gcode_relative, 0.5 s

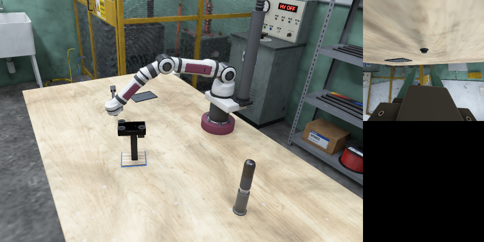R 431 -307 73, -31 -85 -42, 92 -38 9, 36. Camera 830 913 728, -48 -72 -50, -85 52 6

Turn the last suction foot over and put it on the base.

G91 G1 X-6.8 Y-20.4 Z-32.3 A-1.9 B5.3 C2.0 S35.6
